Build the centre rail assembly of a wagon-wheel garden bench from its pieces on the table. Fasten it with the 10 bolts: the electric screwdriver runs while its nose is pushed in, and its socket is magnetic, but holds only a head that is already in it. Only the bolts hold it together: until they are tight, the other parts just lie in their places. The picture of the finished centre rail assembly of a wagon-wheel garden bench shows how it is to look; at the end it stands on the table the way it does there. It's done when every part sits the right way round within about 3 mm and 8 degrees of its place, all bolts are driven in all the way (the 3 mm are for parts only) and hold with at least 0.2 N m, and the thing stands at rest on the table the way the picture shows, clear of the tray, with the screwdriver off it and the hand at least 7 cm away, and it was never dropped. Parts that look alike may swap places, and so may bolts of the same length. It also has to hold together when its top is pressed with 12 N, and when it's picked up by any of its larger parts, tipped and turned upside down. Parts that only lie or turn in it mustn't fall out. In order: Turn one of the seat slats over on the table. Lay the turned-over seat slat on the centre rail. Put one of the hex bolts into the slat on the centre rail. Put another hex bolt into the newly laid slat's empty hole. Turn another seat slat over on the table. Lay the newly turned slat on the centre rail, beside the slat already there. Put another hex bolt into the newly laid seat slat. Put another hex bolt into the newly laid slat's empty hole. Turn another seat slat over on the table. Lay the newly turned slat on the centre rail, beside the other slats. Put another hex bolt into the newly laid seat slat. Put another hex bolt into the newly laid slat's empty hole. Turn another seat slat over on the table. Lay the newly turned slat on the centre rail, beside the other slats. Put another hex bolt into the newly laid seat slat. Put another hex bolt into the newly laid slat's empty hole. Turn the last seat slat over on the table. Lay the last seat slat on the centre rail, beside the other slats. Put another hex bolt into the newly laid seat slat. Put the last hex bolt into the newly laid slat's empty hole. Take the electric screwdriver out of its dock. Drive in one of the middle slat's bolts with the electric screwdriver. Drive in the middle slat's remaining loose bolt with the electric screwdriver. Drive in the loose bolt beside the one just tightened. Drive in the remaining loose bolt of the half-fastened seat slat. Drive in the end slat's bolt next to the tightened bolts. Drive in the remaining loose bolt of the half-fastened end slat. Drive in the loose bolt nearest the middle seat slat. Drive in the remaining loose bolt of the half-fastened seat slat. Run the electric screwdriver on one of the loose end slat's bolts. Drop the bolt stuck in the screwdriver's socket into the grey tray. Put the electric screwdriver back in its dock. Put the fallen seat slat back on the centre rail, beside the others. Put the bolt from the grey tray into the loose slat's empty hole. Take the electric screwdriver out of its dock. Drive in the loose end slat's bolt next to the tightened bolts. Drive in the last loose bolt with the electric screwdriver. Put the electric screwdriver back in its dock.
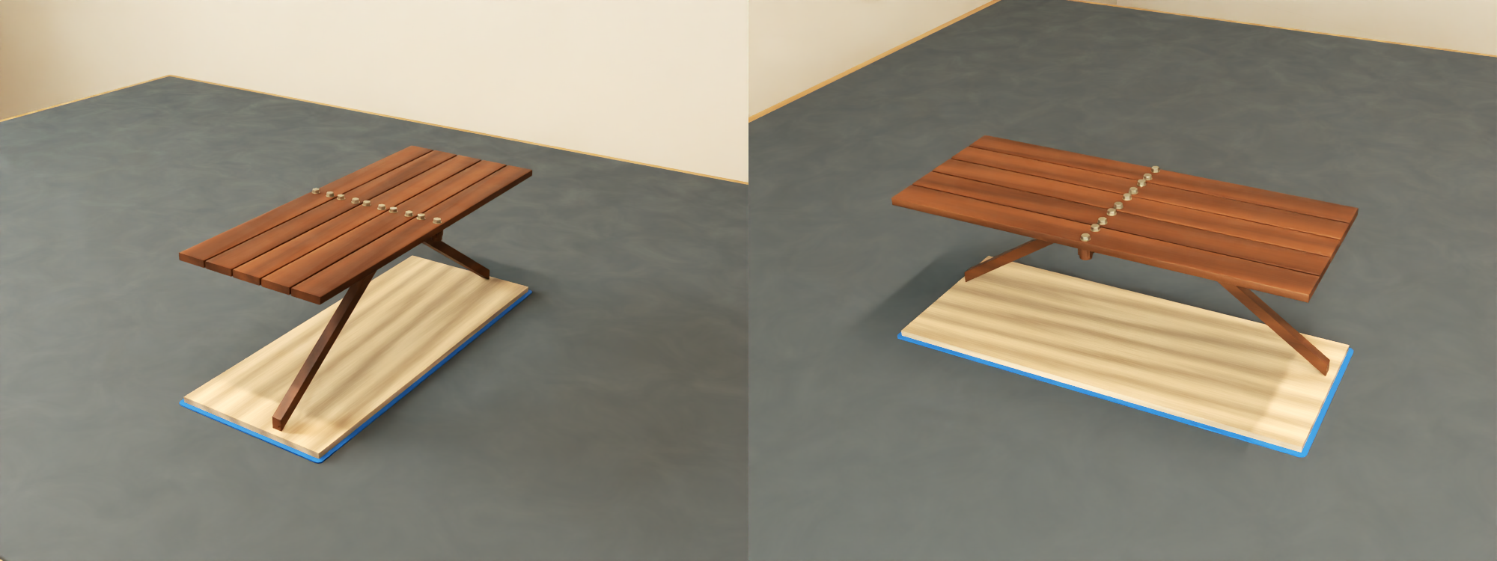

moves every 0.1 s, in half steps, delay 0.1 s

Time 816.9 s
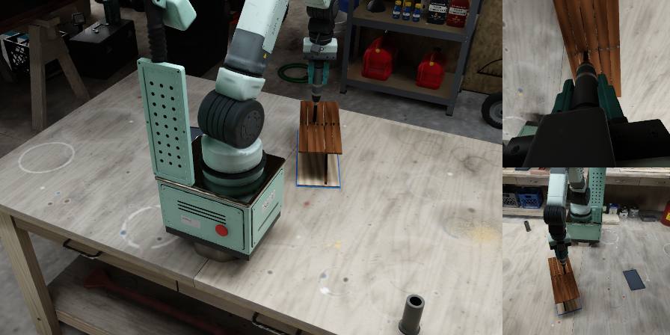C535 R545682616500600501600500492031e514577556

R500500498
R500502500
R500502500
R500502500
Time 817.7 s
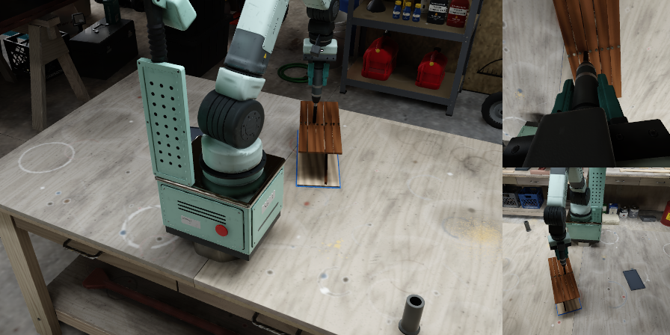C535 R545683616500600501600501492031e514577556

hold
hold
hold
hold
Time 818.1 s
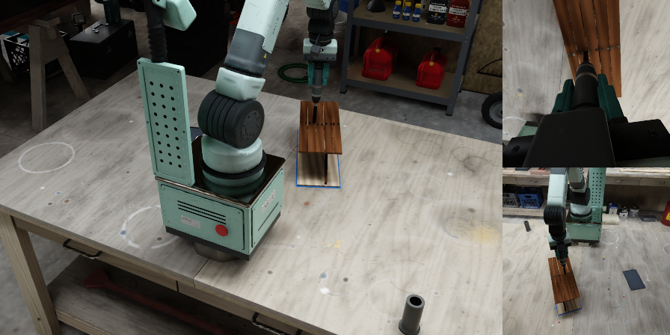C535 R545683616500600501600500492031e514577556

hold
hold
hold
hold
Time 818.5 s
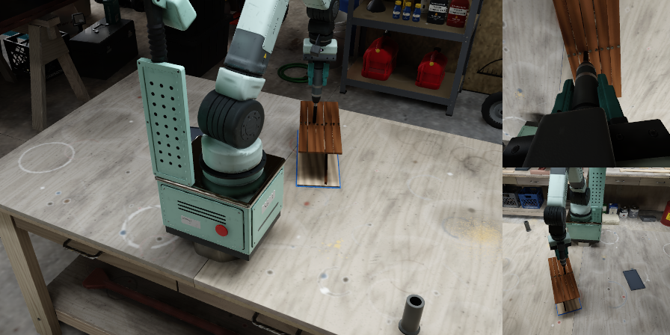C535 R545683616500600501600500492031e514577556

hold
hold
hold
hold
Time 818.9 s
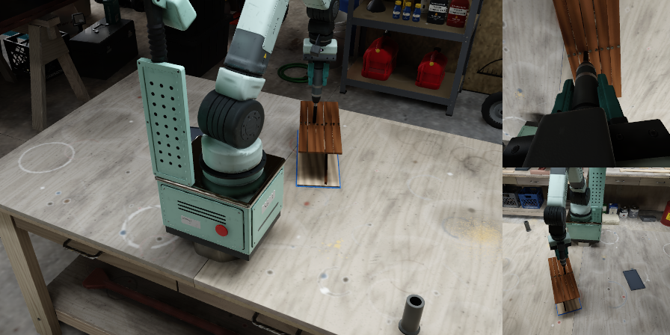C535 R545683616500600501600500492031e514577556

hold
hold
hold
hold
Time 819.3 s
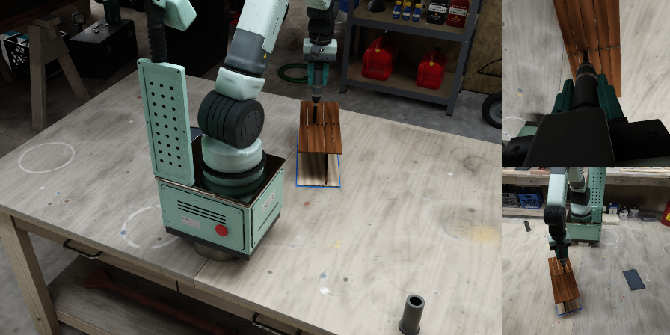C535 R545683616500600501600500492031e514577556

hold
hold
hold
hold
hold
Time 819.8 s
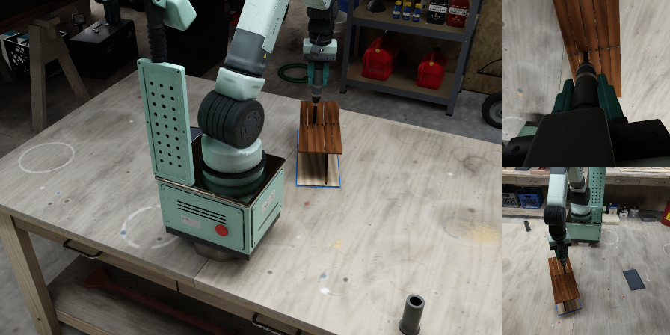C535 R545683616500600501600500492031e514577556

hold
R500500500
R500502500
R500504498
R500506500
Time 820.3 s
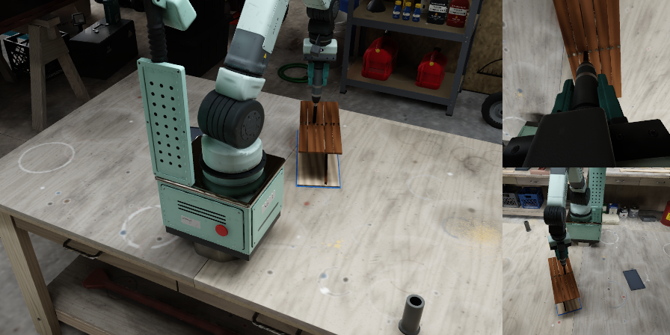C535 R545683616500600501600500492031e514577556

R500508500
R500508500
R500508498
R500508498
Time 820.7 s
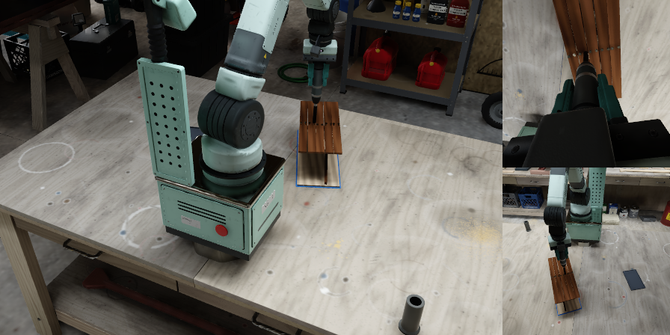C535 R545683616500600501600500492031e514577557

R500508500
R498506500
R498506500
R500508498
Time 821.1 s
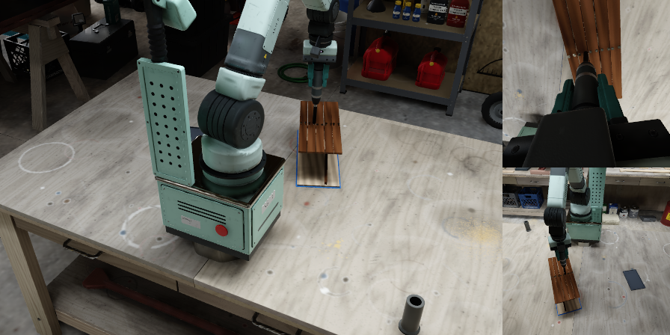C535 R545684616500600501600500492031e514577557

hold
R500508500
hold
hold
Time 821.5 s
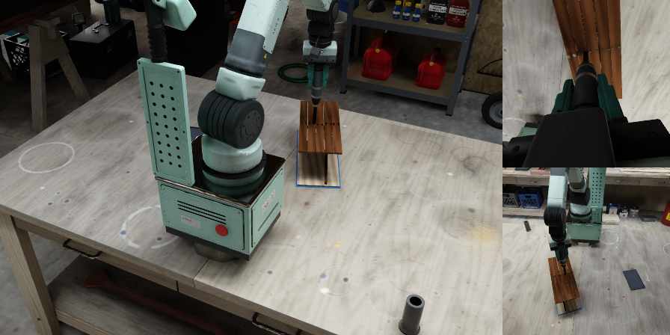C535 R545684616500600501600501492031e514578557

hold
hold
hold
hold
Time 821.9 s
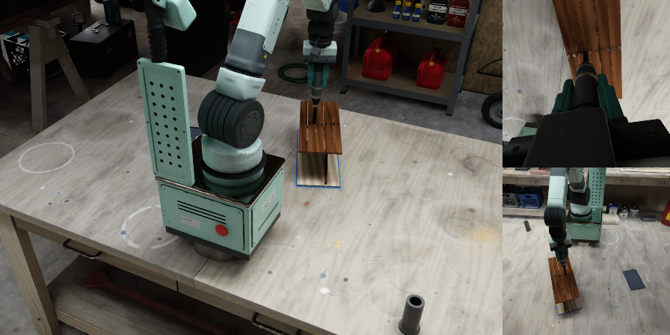C535 R545684616500600501600501492031e514578557

R498508498
hold
hold
hold
